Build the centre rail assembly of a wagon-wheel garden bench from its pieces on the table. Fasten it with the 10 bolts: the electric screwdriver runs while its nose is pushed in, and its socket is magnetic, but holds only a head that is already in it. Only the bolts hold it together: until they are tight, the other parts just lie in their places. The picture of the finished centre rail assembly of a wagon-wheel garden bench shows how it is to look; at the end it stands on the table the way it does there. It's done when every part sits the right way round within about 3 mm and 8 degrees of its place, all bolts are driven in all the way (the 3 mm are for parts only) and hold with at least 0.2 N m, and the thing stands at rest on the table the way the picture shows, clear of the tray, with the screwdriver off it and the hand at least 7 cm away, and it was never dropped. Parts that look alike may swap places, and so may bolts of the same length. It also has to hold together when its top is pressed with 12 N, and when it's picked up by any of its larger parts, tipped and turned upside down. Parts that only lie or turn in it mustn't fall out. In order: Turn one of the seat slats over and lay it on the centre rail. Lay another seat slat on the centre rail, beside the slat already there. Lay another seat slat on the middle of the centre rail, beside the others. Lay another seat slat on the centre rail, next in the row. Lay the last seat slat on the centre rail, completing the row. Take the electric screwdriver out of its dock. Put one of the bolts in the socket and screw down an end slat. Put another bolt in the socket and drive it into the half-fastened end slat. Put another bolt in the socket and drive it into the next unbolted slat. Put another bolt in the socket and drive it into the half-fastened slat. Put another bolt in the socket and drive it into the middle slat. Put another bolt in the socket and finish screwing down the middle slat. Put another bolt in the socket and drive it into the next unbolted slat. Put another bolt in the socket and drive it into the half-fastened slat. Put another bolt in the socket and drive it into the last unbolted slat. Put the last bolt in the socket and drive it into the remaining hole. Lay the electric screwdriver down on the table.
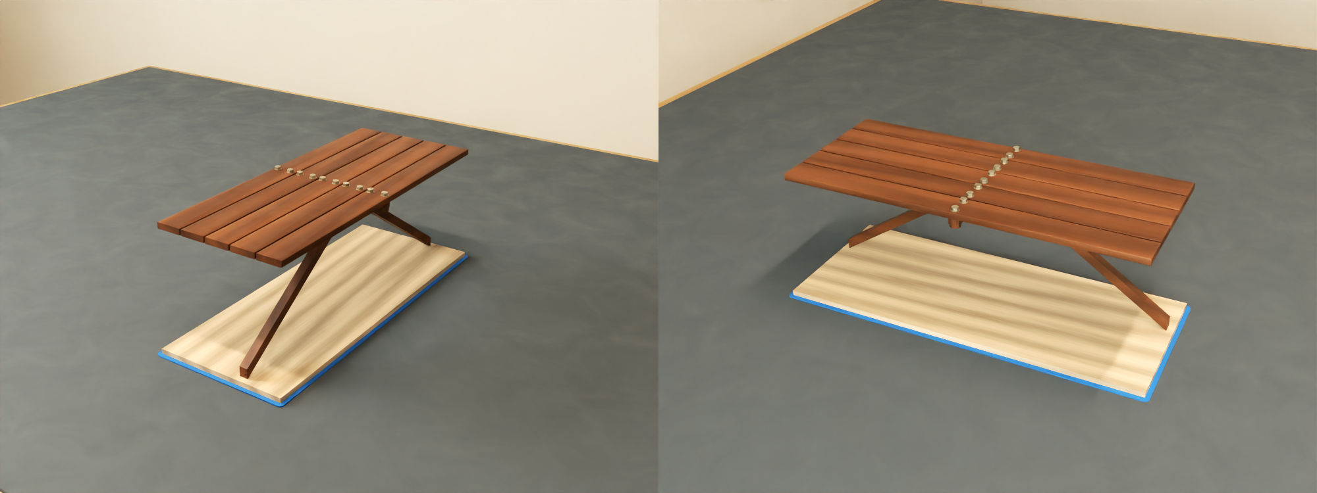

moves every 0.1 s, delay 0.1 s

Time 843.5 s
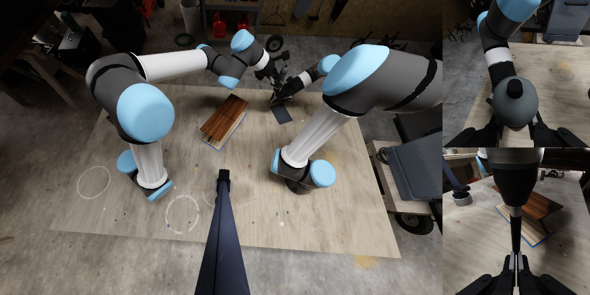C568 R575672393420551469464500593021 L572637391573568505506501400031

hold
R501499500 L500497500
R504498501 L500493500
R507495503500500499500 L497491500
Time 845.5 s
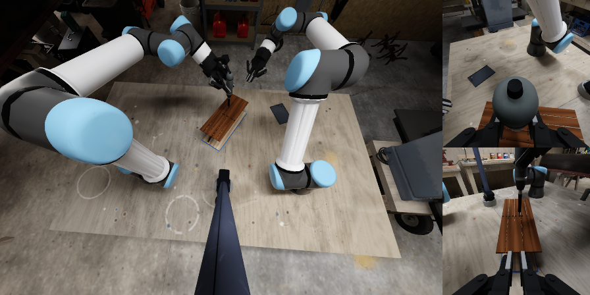C568 R538657415451550428417500556010 L507634379564568464449502414031

R493509491 L479509496499506501500
R496505494 L490513498499504501500
L496513500
L499509500
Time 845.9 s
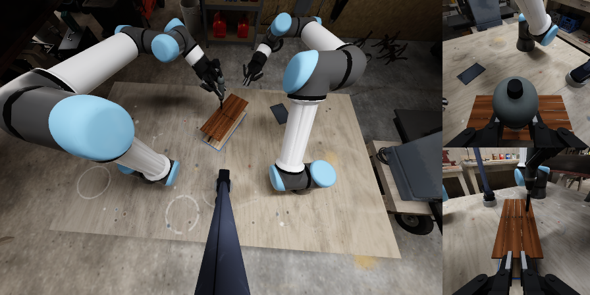C568 R536660413451549428417500556010 L501638378561568459444501417031

R500500500 L500504500
hold
hold
hold
hold
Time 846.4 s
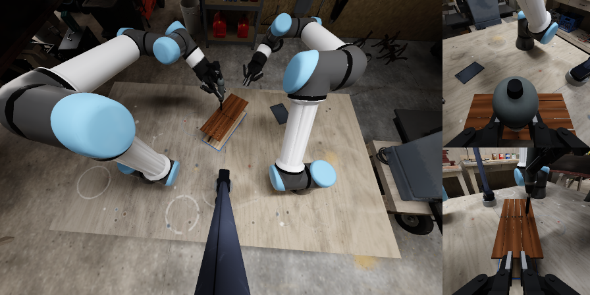C568 R536660413451549428417500556010 L501640378561568459444501417031

hold
hold
hold
hold
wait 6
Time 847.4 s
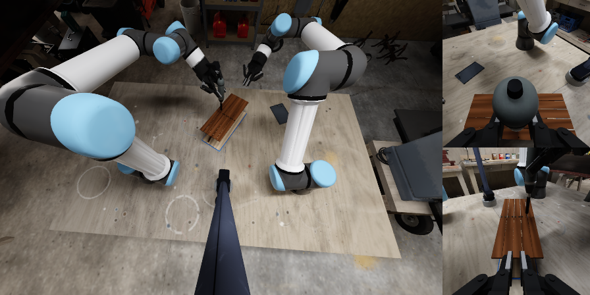C568 R536660413451549428417500556010 L501640378561568459444501417031

hold
hold
hold
hold
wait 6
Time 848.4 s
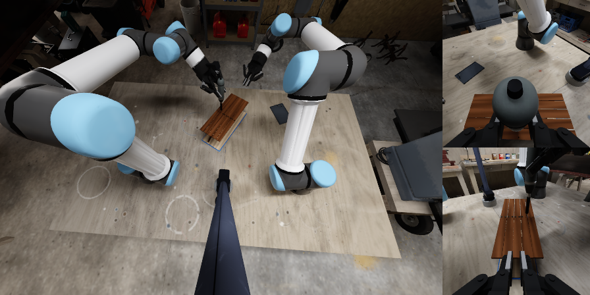C568 R536660413451549428417500556010 L501640378561568459444501417031

hold
hold
hold
hold
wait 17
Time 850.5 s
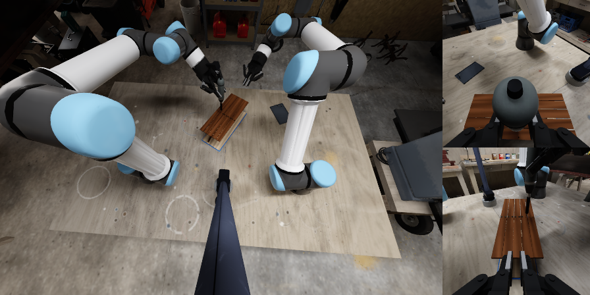C568 R536660413451549428417500556010 L501640378561568459444501417031

hold
hold
hold
hold
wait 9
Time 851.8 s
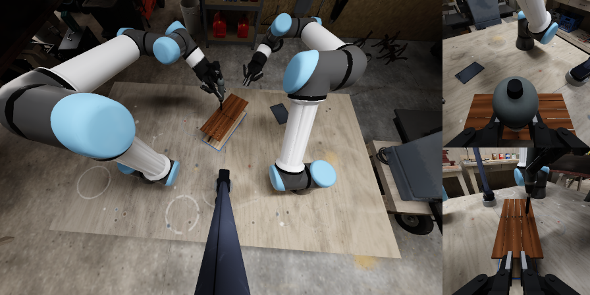C568 R536660413451549428417500556010 L501640378561568459444501417031

hold
hold
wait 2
R498502497 L499501498
R495506494 L498503497
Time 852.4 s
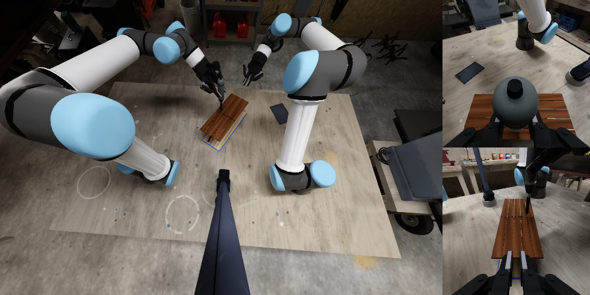C568 R536660413451549428417500556010 L501640377561568459444501417031

R492509489 L498503498
R490512485 L499503499
R487514481
R486516479 L500502500
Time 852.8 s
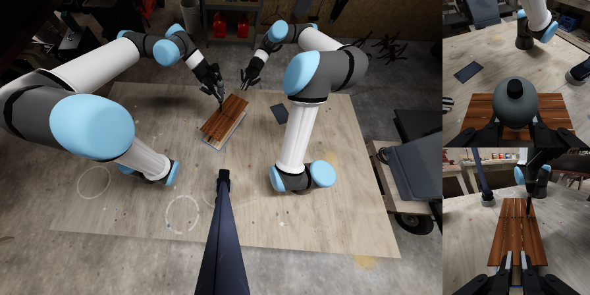C568 R531665406451549428417500556010 L500642377561568459444501417031

R486516479 L500502500
R487515482 L500502500
R490513486
R493510489
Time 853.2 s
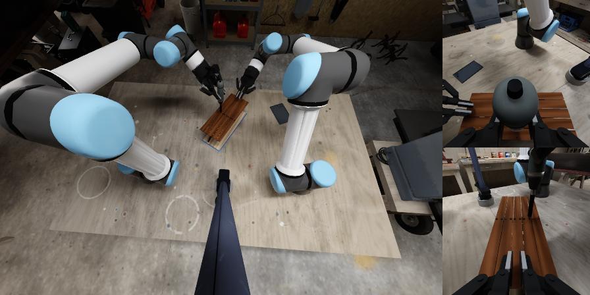C568 R526672398451549428417500556010 L500643377561568459444501417031

R496507494
R498506497
R499505499
R500504500
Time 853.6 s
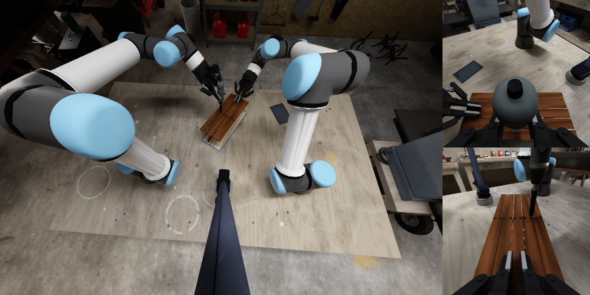C568 R524675396451549428417500556010 L500643377561568459444501417031

hold
R500502500
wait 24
L500501500
L500503500
L500504500
